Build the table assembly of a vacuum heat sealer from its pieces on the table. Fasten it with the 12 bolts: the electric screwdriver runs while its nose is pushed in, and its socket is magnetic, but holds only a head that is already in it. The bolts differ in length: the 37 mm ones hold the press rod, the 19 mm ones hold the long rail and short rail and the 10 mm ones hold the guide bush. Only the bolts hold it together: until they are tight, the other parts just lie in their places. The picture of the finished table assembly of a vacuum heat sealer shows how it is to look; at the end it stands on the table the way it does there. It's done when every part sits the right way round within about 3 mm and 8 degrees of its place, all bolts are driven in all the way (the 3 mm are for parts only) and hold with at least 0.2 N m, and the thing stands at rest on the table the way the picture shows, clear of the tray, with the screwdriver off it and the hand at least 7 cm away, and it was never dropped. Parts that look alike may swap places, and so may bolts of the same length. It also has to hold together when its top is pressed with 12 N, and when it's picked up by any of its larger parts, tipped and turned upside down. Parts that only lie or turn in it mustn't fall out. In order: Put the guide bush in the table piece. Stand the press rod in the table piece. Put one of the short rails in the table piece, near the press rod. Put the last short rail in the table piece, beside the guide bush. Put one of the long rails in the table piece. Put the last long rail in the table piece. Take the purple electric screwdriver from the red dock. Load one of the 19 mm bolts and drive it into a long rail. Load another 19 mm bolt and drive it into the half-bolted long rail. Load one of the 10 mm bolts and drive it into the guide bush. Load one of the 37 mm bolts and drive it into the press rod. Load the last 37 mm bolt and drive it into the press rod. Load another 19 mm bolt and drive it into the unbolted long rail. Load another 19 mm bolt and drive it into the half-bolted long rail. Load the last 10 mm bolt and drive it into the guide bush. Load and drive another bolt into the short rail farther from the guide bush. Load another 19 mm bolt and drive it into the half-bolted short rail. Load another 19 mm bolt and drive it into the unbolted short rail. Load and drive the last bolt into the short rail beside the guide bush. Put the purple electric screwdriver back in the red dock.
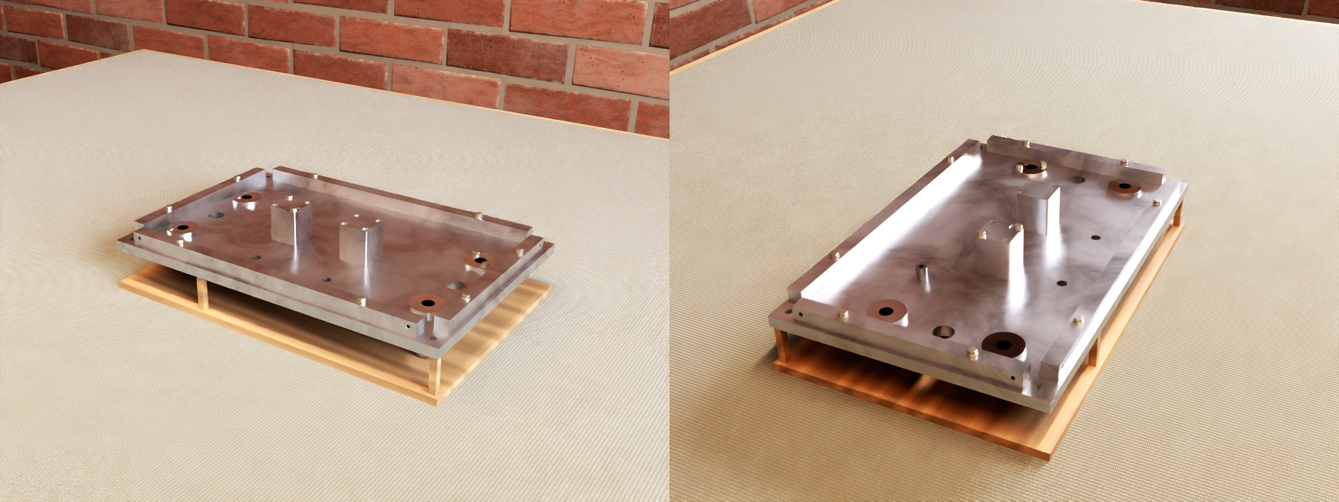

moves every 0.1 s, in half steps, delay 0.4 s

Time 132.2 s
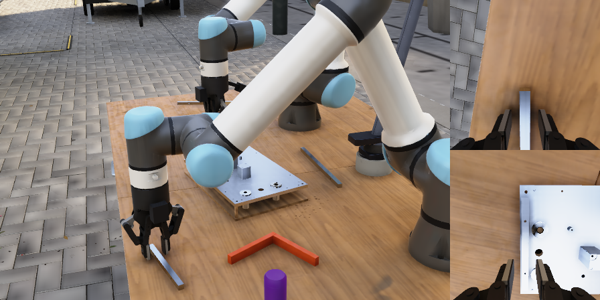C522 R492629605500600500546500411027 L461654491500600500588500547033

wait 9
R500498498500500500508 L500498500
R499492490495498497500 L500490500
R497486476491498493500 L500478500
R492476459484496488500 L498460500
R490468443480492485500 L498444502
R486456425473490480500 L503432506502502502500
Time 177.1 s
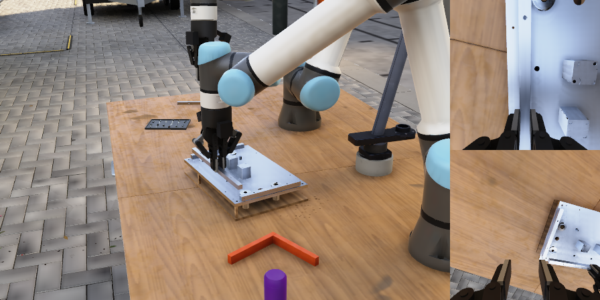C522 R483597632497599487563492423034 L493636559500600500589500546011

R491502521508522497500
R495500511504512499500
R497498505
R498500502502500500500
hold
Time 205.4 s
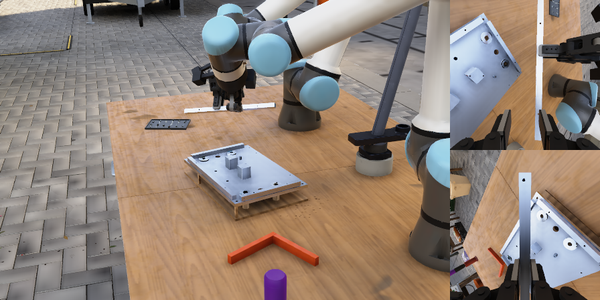C522 R494611602486575435534565568011 L508599575513571570514429569034

R501498492
hold
hold
hold
hold
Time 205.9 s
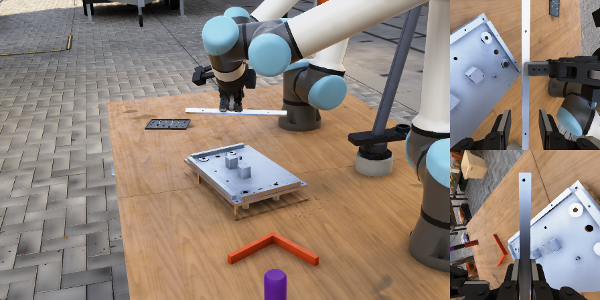C522 R497609591486571431514571569011 L508599575513571570514429569034

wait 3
L501502504
L503506508
L504514514
L503520520
L505526523
L506528527
L506528527
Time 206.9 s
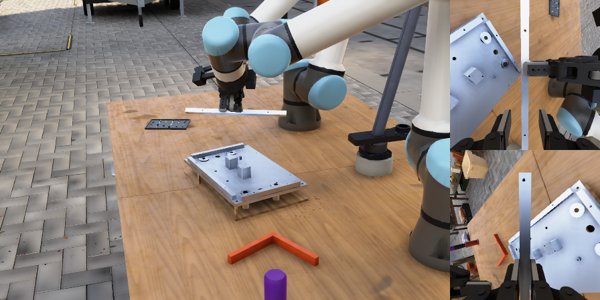C522 R497608591486570430514571569011 L508599576513571570514429569034

L505522522
L504516516
L501510510
L501504504
hold
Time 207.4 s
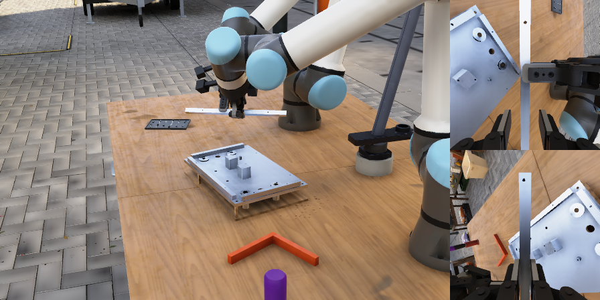C522 R497608591486570430514571569011 L509606582514571569514429569034

hold
L500500500500500500466
hold
hold
R500500500
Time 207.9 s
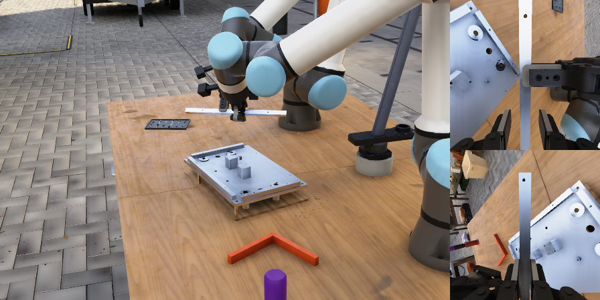C522 R497608591486570430514571569011 L510609585513571570514429569034

hold
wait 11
R500500500500500502523
hold
hold
hold
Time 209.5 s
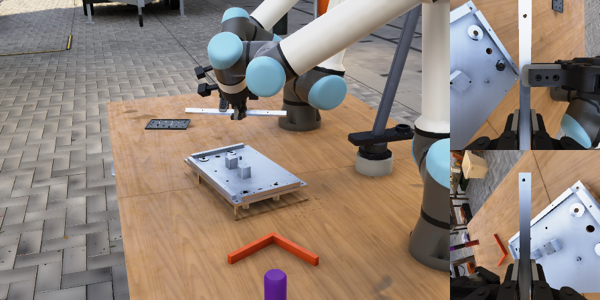C522 R497609591486570430514571569011 L510609585513571570514429569011

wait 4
R501496504
R502488512 L500498498
R503476522500500498500 L497494496
R505462538 L497492492
R505456550503504495500 L501492490498502502500
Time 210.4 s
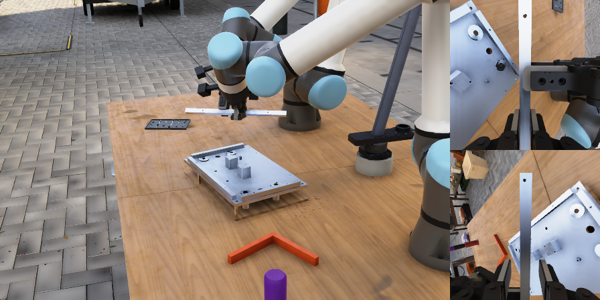C522 R497609591485570430513571569034 L510609585513571570514429569011

R503456554504512487500 L507498489493506507500
R499468551505522479500 L511506488486514514500
R492482544508530471500 L517518492481522521500
R485494538509536464500 L523526493475526526500
R483498537511540462500 L529532492470532528500
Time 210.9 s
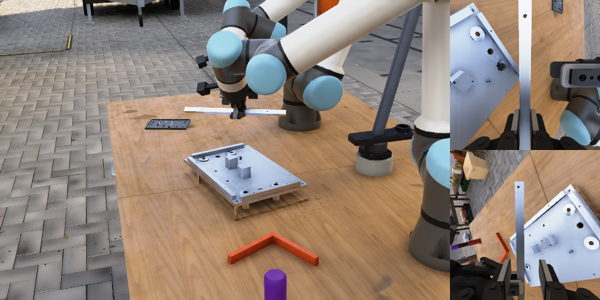C522 R498601599486571431515571569034 L510607583513571569514429569011

R483500537511540466500 L529532490469534526500
R483500537511542466500 L529534490469534525500
R485502534511544466500 L527532492469534521500
R483502535512544468500 L527532492468536519500
R483500535510544470500 L529534492466538519500
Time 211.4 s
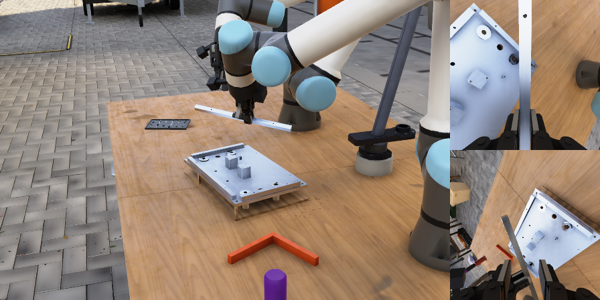C522 R496597610487578439552558563034 L515613581511585552542449575011

R485502534510544472500 L529534492466540517500
R485502534513544474500 L529534494469536512500
R482502533511544476500 L523538495475530508500
R482500533511544478500 L518542496480522505500
R484500532511546478500 L510540497488514504500
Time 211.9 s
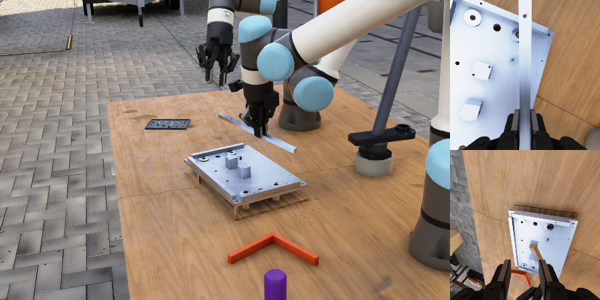C522 R492597620490586451588531537034 L522622578505597522574482565011

R482500533513548478500 L504534499
R483500535513548480500 L502522502
R483500535513550480500 L502514500500500500500
R483500535512550482500 L500506500
R483502535512552484500
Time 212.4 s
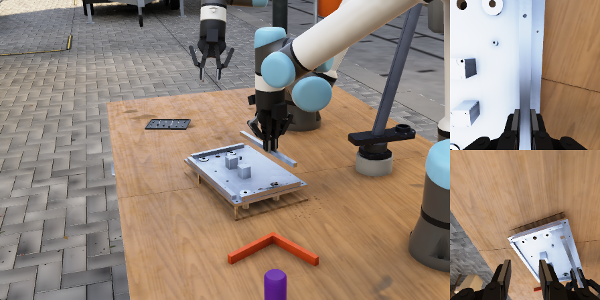C522 R487597629492593463600508497034 L528633577500600500589500546011

R483500535514550486500
R485502534514550486500
R485500534514550488500
R483500537515552490500
R483500535515552492500
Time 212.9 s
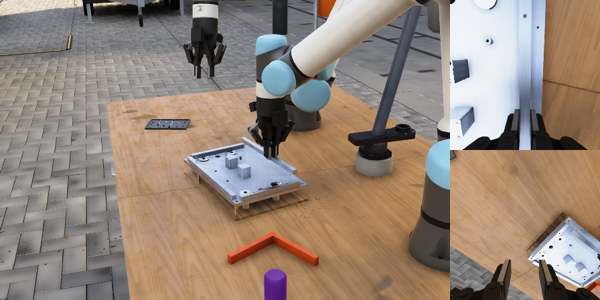C522 R483597639494597476587493452034 L528636577500600500589500546011

R484500532515550494500
R486500530513546494500
R487500526512538496500
R492500517508526499500
R495500511504516499500
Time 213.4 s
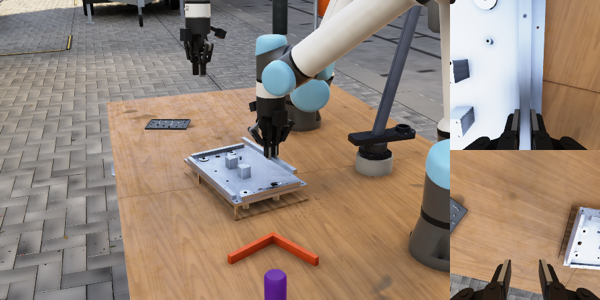C522 R478597649497600491553494416034 L528636577500600500589500546011

hold
hold
hold
hold
hold
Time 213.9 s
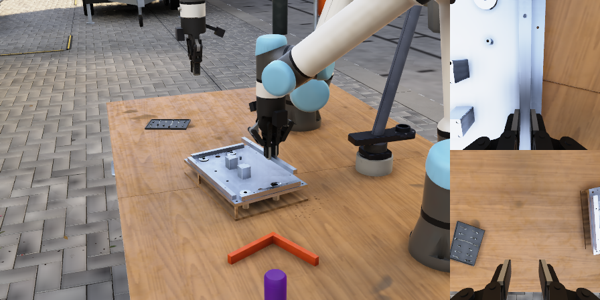C522 R475597655499600500524500403034 L528636577500600500589500546011

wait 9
L502502500
L506504501
L508504503
L509504505
L509506505
L508508503
L506508501
L506508503
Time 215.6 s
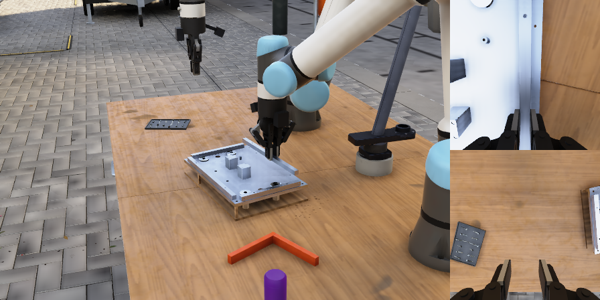C522 R475597655499600500524500403034 L529637577500600500589500546011

L506508503
L504508501
L502510500
L500510500
L500508500
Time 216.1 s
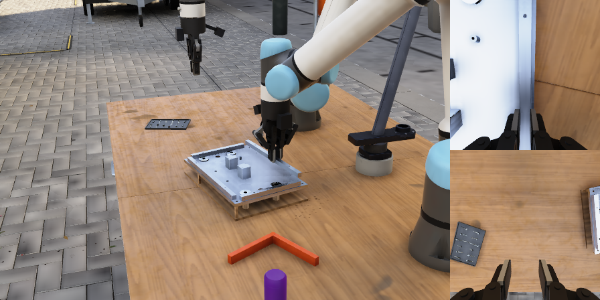C522 R475597655499600500524500403034 L531639578500600500589500546011

L500504502
L500504502
L500504500
L500504498
L500504500
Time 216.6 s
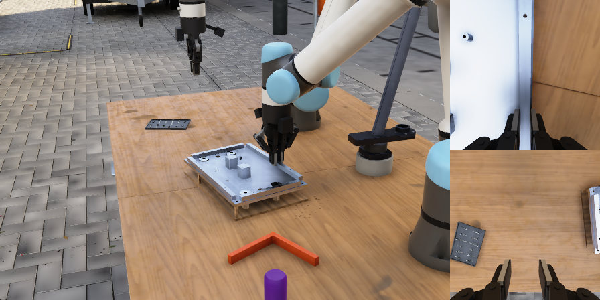C522 R475597655499600500524500403034 L532642578500600500589500546011

L502506500
L502508498
L500500500500500500500
hold
hold
hold
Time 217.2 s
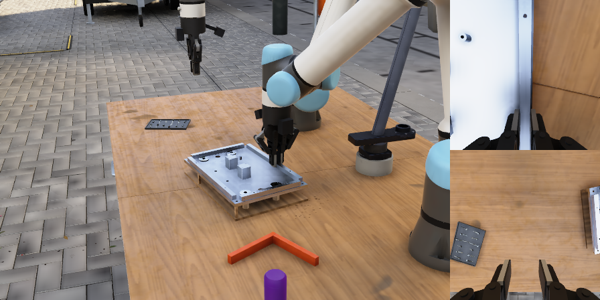C522 R475597655499600500524500403034 L532643578500600500589500546011

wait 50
R498502502500498500480 L500500498498500498500
R493508507500492500500 L502502498
R484520516500484500500 L502504500
R472534530500472500500
R463546539500462500500 L502504500498500500515
R456552547500456500500
R453556551502450502500
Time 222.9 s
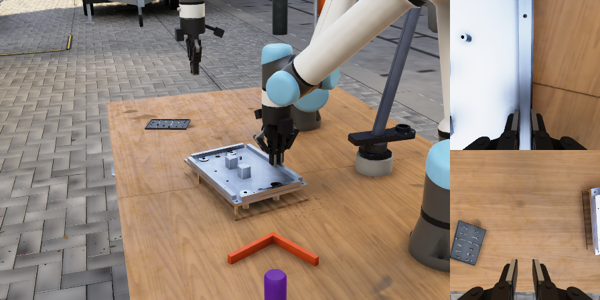C522 R475598655499600500527500404012 L532642578500600500589500545011

R451560553502448502500 L498500500
R449562556500446502500
R447562558500446502500
R447562558502446502500 L500498500
R449560556502448502500 L500490500
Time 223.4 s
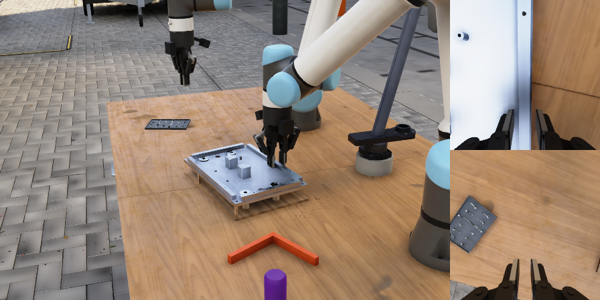C522 R464610666500600500559500420014 L532643578500600499589501545026

R453556551500452502500 L500476500
R456552547500456502500 L500460498
R461548542502460502500 L499450494500498498524
R474532528502472502500 L498446482500494498500
R484520518500482502500 L495442464500488500500
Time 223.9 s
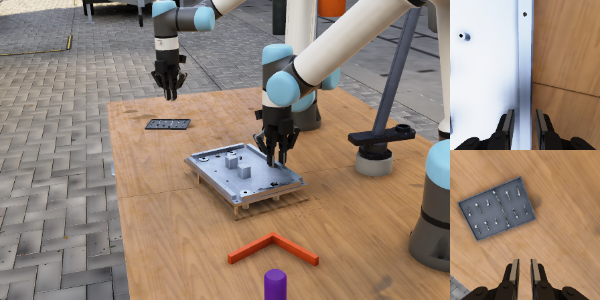C522 R450627682500600500591500459014 L532642578500600499589501545026

R493506507 L494446444500480500500
L493450424500474498500
L494452412498470498500
L493454408498468500500
L491456408498468500500
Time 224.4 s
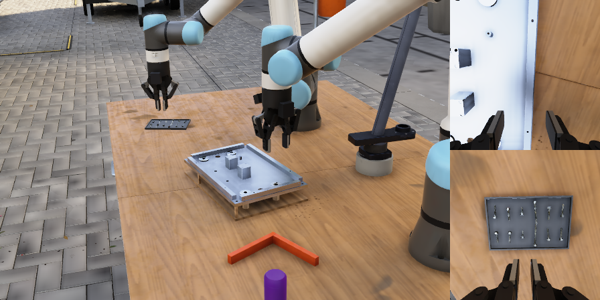C522 R442637691500600500599500489014 L531629574500600500587500550050

L492460412498470498500
L494462410498468498500
L493462404498466498500
L490466400498466498500
L488474401498466498500
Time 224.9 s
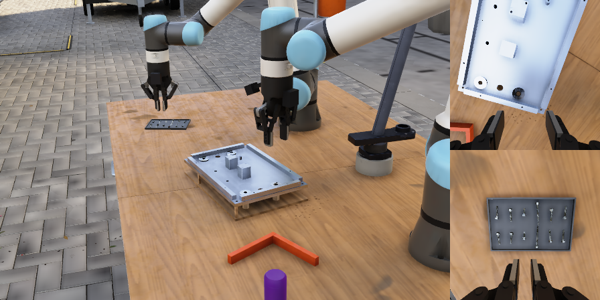C522 R442638692499600500599501489014 L529616551500600501570500571050

L490480396498464498500
L489482394496464499500
L490482396496464499500
L490484396498464500500
L490484398498464500500
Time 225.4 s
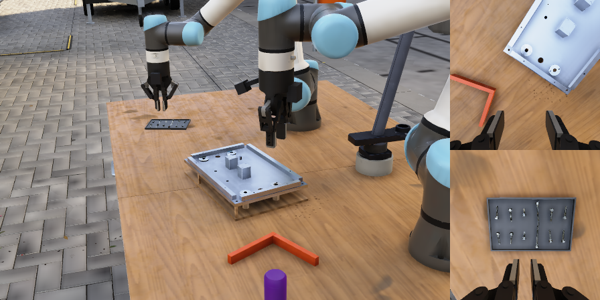C522 R442638692499600500599501489014 L527606525500600501545499589050

L490486402498466498500
L492484398498464498500
L491484394498462498500
L489484394498464498500
L490484396498464500500
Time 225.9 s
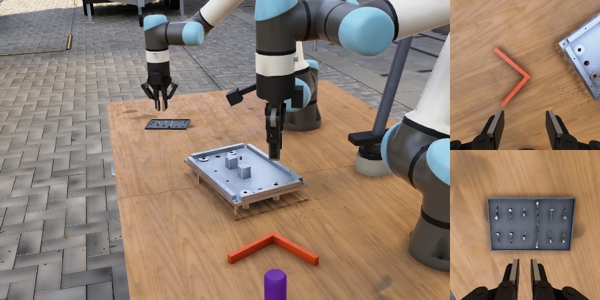C522 R442638692499600500599501489014 L524602497500600501513499599050

L490486398498466500500
L490486400498466498500
L488490399498464498500
L488494397498464500500
L490502396498466500500
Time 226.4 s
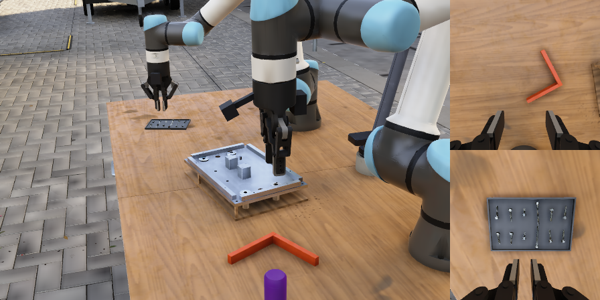C522 R442638692499600500599501489014 L522597470501600501479499598050

L491510394498464500500
L492516396498464498500
L491520394498464498500
L490520396498464500500
L490518402498466500500
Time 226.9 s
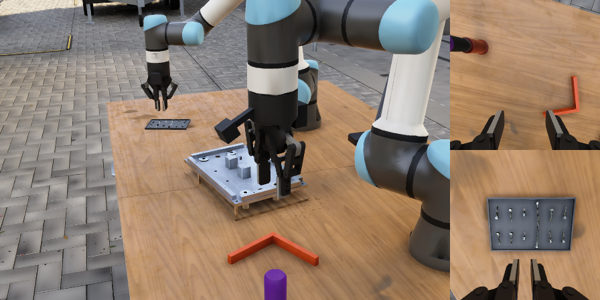C522 R442638692499600500599501489014 L519595442501600501448499585050

L492516414498472500500
L494514428498476500500
L495510450498482500500
L496506468498488500500
hold
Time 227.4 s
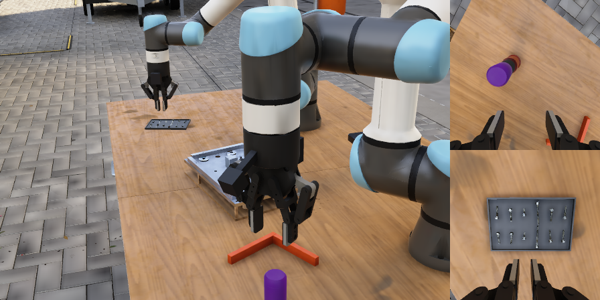C522 R442638692499600500599501489014 L516599414501600501423500563050

L500500498
hold
hold
hold
hold
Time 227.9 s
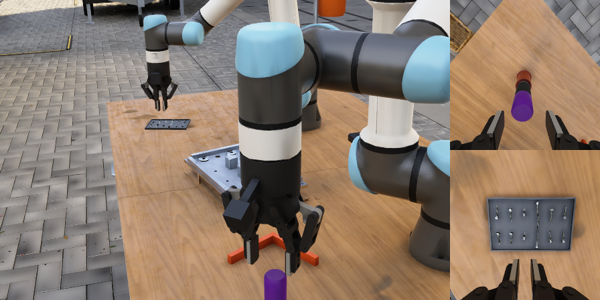C522 R442638692499600500599501489014 L515602402501600501414500551050

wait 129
R500500500500500500496
R496506503 L500502500
R492514503500504500500 L502506502
R485528506500508502500 L506514503
R475540512503512506500 L508520503
R475544512501512504500 L506528501
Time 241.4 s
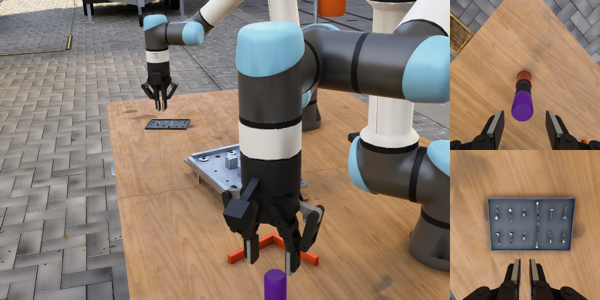C522 R442638692499600500599501489010 L515602402501600500414500552050

R483532506501508504500 L504536501
R490518503 L504540501
R496506501500502502500 L502534500
L500526500
L500516500
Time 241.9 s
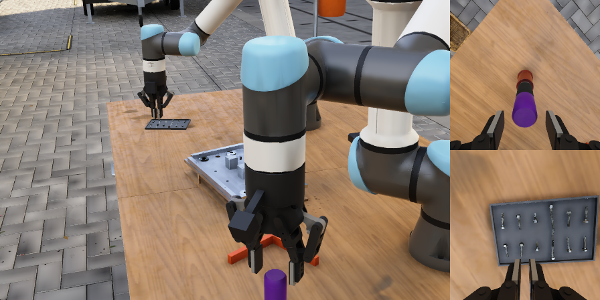C522 R437646694497600501598503481010 L517607402501600500414500552050

L500508500
hold
L500500500
L500500500500500500460
L500500500500500500460
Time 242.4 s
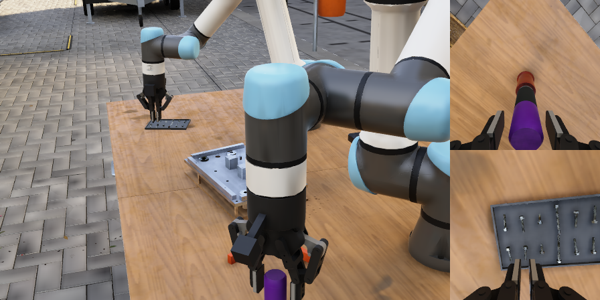C522 R436648694496600501598504480010 L517614402501600501414500552050

L500500500500500500460
L500502500500500500468
hold
hold
hold
hold
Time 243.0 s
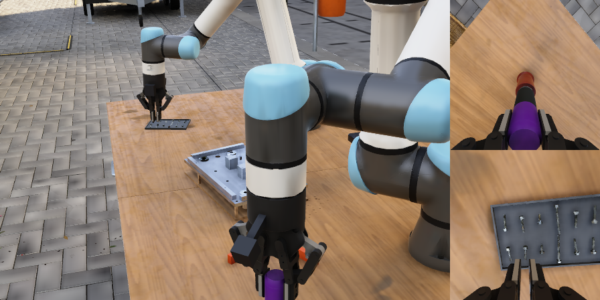C522 R436648694496600501598504480010 L517614402501600500414500552031

L500500500
L500494500
L500484500
L500468500
L500454500
L500442500
L500432500
L500428498
L500432498
L500442500
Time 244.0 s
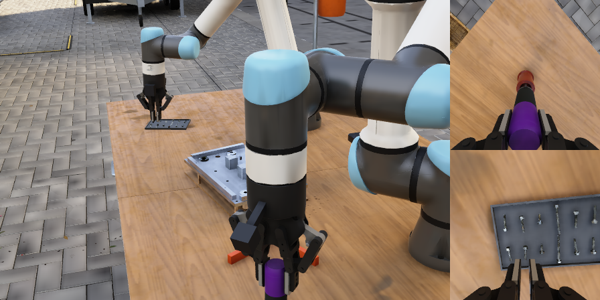C522 R436648694496600501598504480010 L517610402501600500414500552031

L500454500
L500470500
L500480500
L500490498
hold
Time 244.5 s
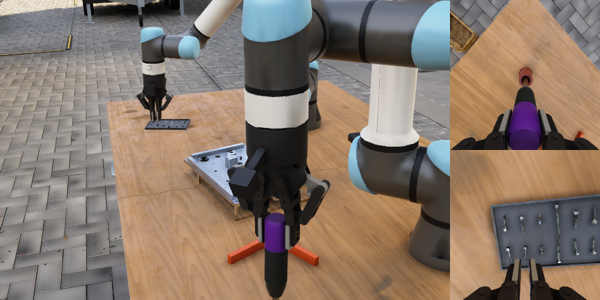C522 R436648694496600501598504480010 L517591402500600500414500552031

hold
hold
hold
hold
hold
